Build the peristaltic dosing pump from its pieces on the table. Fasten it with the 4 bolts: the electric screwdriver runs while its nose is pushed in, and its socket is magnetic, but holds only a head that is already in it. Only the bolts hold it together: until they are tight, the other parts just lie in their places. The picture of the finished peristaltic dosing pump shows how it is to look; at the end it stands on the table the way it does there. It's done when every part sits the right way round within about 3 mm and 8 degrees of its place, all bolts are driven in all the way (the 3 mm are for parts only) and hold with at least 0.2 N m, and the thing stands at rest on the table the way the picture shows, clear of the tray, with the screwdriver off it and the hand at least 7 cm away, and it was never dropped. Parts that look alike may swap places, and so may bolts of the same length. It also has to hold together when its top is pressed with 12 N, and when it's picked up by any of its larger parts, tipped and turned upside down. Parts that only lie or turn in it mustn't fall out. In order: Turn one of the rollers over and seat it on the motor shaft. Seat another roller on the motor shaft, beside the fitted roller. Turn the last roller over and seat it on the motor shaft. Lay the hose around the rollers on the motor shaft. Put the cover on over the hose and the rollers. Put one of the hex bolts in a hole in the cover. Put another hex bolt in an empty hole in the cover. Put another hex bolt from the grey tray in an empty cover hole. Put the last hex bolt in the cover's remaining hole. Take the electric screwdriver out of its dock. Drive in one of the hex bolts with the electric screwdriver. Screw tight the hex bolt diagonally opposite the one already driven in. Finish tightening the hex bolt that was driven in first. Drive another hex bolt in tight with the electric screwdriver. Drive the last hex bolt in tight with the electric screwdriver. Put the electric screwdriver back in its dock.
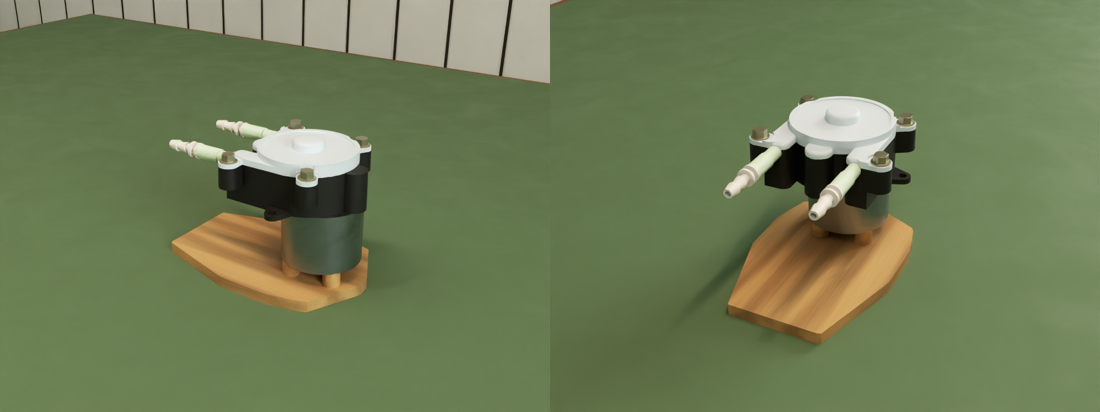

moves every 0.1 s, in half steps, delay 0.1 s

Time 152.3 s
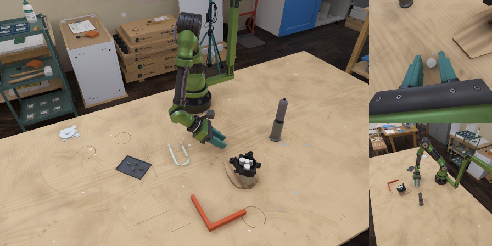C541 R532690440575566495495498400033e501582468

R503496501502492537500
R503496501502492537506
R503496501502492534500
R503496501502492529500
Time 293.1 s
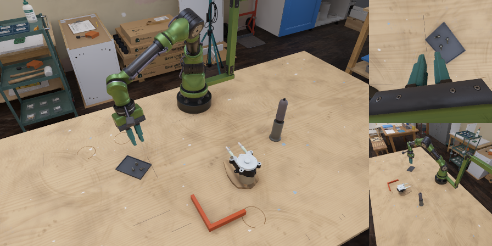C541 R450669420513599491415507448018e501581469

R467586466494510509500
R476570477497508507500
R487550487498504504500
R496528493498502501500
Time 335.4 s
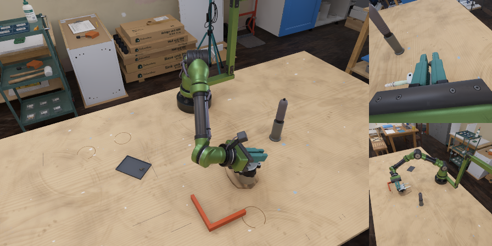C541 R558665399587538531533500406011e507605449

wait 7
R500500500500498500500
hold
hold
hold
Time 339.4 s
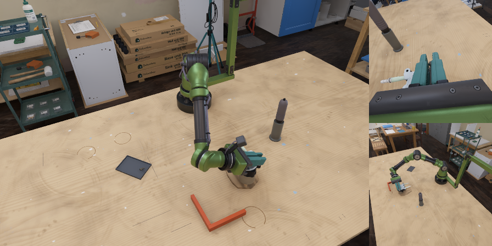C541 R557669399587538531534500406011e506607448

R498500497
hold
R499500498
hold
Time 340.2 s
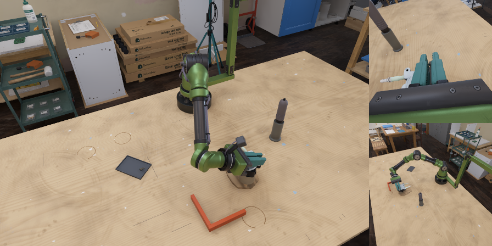C541 R557669399587538531534500406011e506607447

R500502500
hold
hold
hold
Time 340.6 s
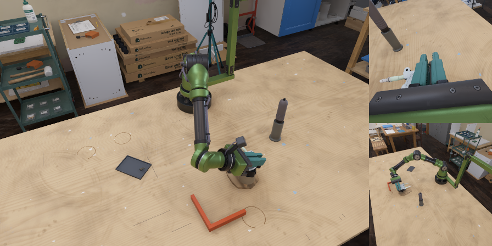C541 R557670399587538531534500406011e506608447

hold
hold
hold
R500500500500500500515
R500500500500500500504
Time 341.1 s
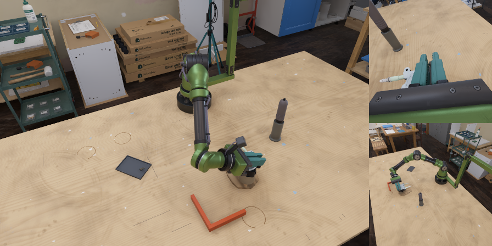C541 R557670399587538531534500406011e506608447

R499496498500500500515
R493482497
R485468495500500500512
R483464496
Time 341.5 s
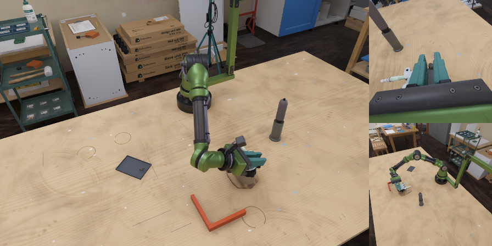C541 R557668399587538531534500406015e506607448

R486468497
R492482498
hold
hold
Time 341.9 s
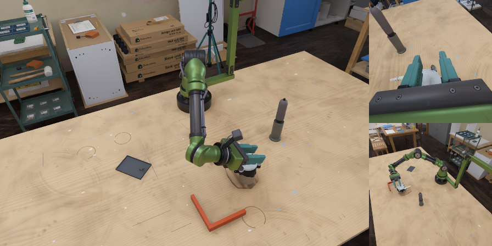C541 R554662398587538531534500406036e504604449

hold
hold
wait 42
R500498500
R494492501505502504500
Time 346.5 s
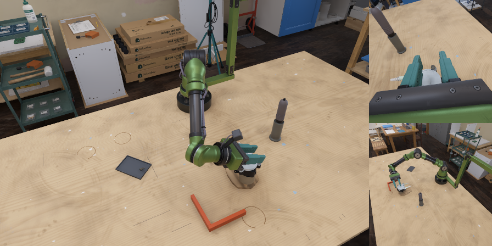C541 R554662398587538531534500406036e504604449

R485486502510506508503
R468486506518512517500
R449490508526516526496
R438494510533522534500
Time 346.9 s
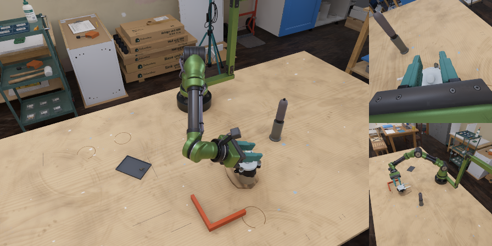C541 R550660399586541530529509405038e504601451

R436496511535526537491
R434498511535528537500
R429500511534530535496
R427500512534534535500
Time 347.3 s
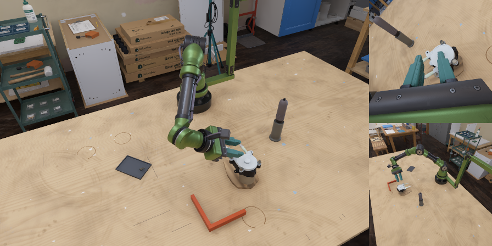C541 R536659401578556527504538408030e505595455

R430500513531536535500
R434502511530536533500
R435504510530538533497
R434504511527540532507
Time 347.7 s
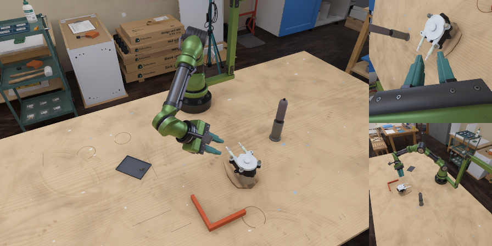C541 R520659403569569522468556423028e505591459

R432502512526540533500
R429504511523542533500e516494507
R429506511522544531496
R431508510521546529500
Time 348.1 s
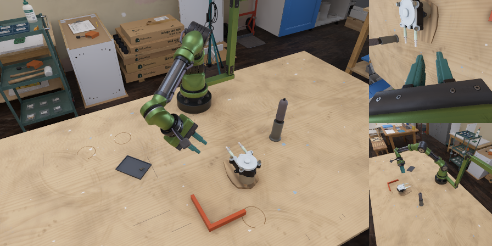C541 R505660406556581517434556450025e508588461

R431510510518548529495
R432514512516548530500
R433518514514550529500
R434520511511552526500
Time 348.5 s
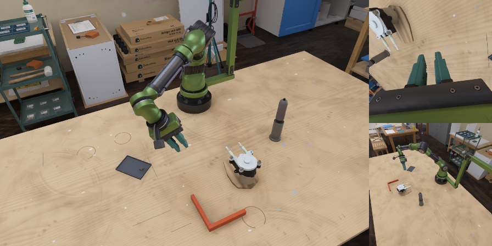C541 R490662408542590512411543487020e511588461

R431524510511552526500
R429532511509552525500
R429538511504552526503
R429548511503552524500
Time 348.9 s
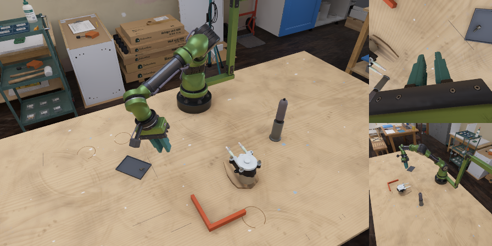C541 R475668411527596505407525527020e514591459

R429558511502554522500
R432562512499552522500
R439560512496548519503
R458550508497534514495
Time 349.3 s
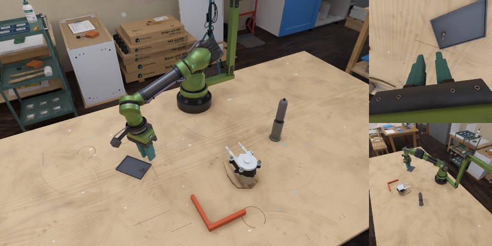C541 R459680413511599499422509562023e517600453

R476538503498520508500
R489522502
hold
R502500499500500500500
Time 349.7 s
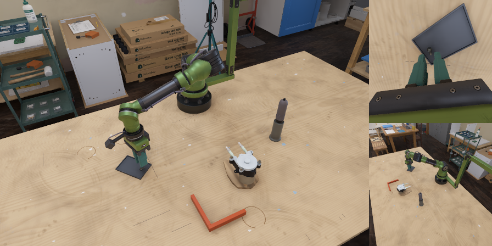C541 R453688414504600496434505575018e518607449

hold
hold
R500500500
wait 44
R500500500500500500503
R495506496
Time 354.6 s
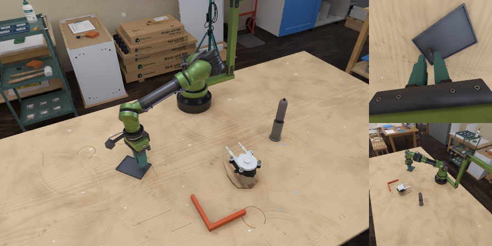C541 R453688414504600496434505575018e518607449

R487514487500502500497
R485522483
R486526485
R489522490
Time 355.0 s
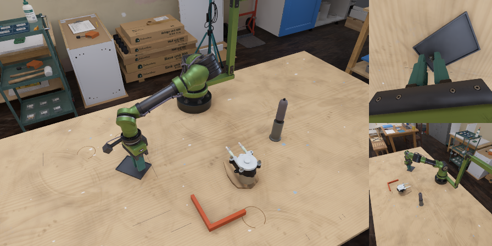C541 R450692412504600496435505576015e515610447

R495516496
R499512498
R500508500
hold
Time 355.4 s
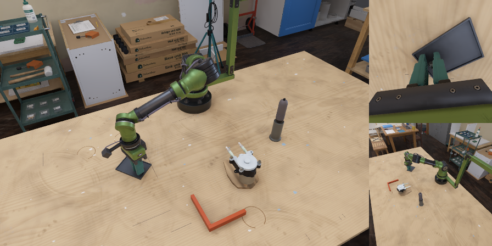C541 R449695411504600496435505576015e514613446

hold
R500500500500500500485
hold
hold
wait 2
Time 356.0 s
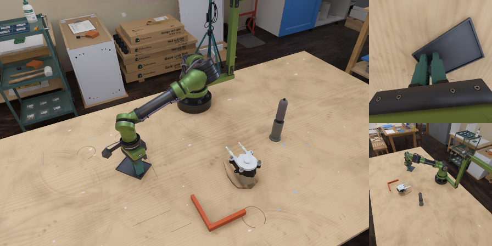C541 R449695411504600496435505576011e514613446

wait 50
R502494499
R504480500499498498500
R516466499495492496500e509478511
R538458497490482492500
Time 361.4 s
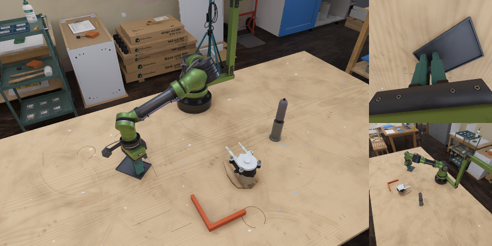C541 R450693411504600496435506576011e514611446

R550460497488476489500
R545468500489478490500
R538478500490482492500
R531482500491484494500
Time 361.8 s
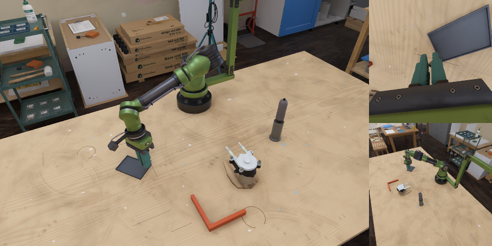C541 R459685410512599489425516564011e517603451

R535482499490484492500
R548478501486478490500
R559474503482472490500
R565472502479470489500
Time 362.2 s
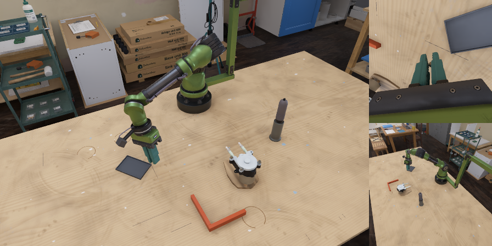C541 R467681410520596483418526551011e518595457

R567474501478470490500
R568474500476470492500
R568474500476470492500
R568476500474470493500
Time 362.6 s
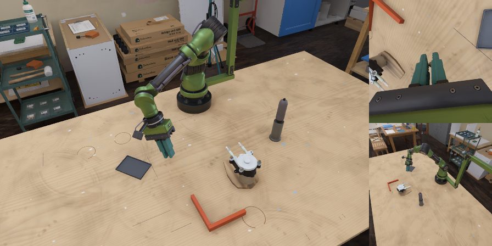C541 R482675411531591472411538526011e520586466

R564478500474472493500
R560480498477476493500
R550482497480480494500
R538488500483484496500
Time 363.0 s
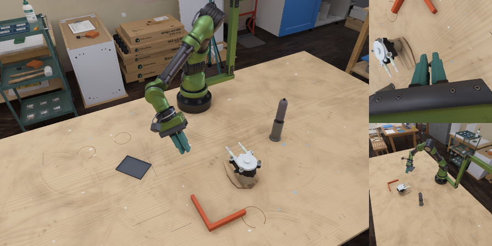C541 R496670411543583463411545499011e520579475

R532492501485488498500
R539490499483486499500
R548488498477482498500
R559488501474478495500
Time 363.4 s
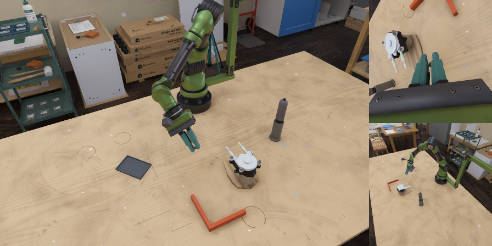C541 R505667411549577458413546482011e519576480

R567486501470478497500
R568488500467478500500
R568490500466478498500
R568490500466480498500
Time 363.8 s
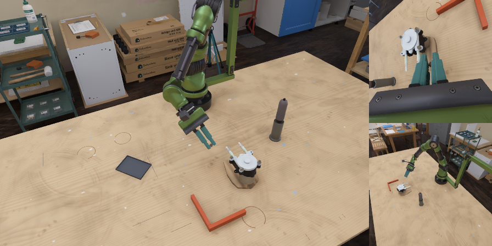C541 R519665411557565451418540458011e518573485

R568490500465482501500
R568494500465482501500e520506497
R568496500465482501500
R568498500463484502500
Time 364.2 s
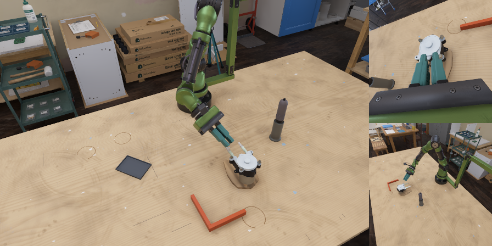C541 R534663411565551444426527438011e520573486

R566500499463486502500
R561502500465488501500
R549506500472490501500
R531512500482494502500
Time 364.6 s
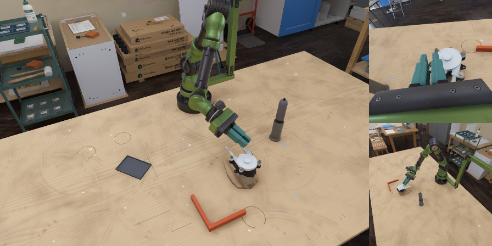C541 R548663410571536440433508426011e526576482

R516512499491498501500
hold
hold
R500500500500500500500
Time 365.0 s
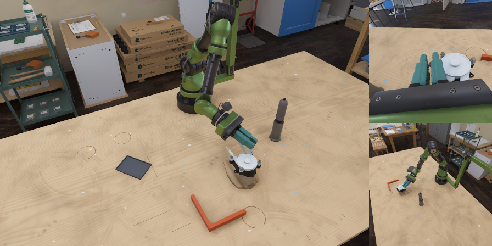C541 R553665410572531439435501424011e529579480

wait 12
R500504500
R500508500
R500510500
R500510500
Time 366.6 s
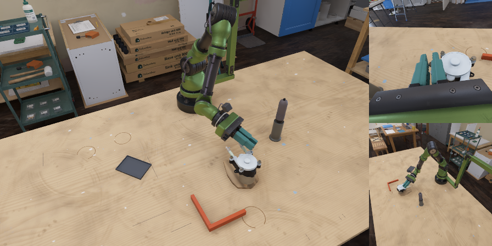C541 R553666410572531439435501424011e530580479

R500510500
R498508501
R498508501
hold
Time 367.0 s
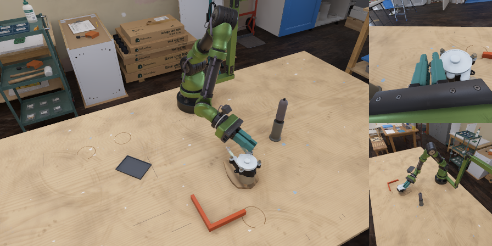C541 R553668411572531439435501424011e530581477

R500504500
R500504500
R498506501
R498508501
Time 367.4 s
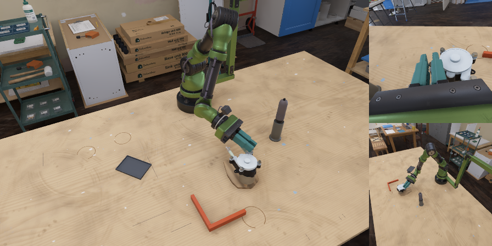C541 R553668411573531438435501424011e531582476

R500500500500500500500
R500500500501500502500
hold
hold
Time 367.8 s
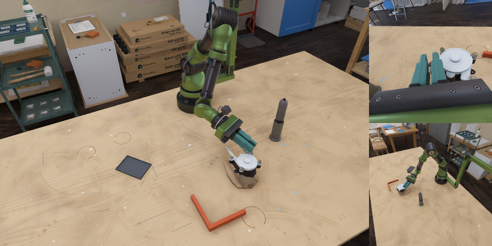C541 R553668411573531439435501424011e531582476

hold
hold
hold
hold
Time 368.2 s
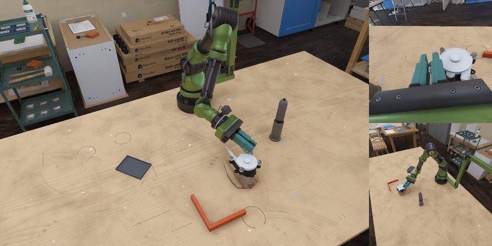C541 R553668411573531439435501424011e531582476

R500502500
R499502498
hold
R501502497
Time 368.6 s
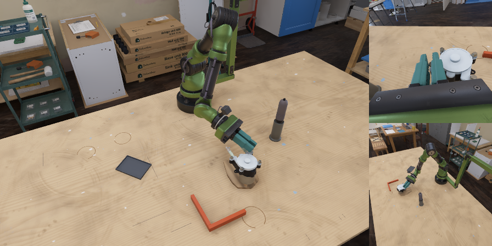C541 R553668410573531439435501424011e531582476

R502502499
hold
R501500502
hold
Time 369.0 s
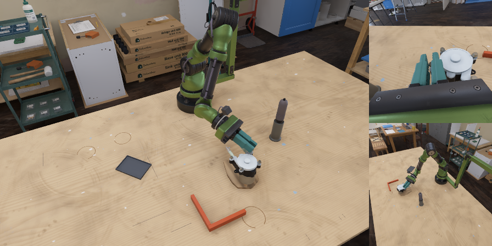C541 R553669410573531439435501424011e531582476

R498500501
hold
R498500501
R498500501
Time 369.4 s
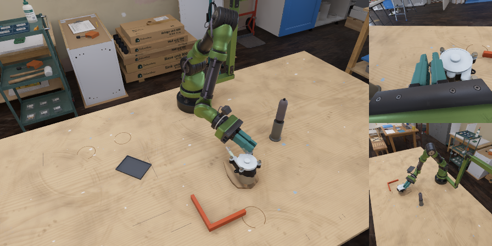C541 R553669411573531439435501424011e531582476

R497500499
hold
R499502498
R502502499
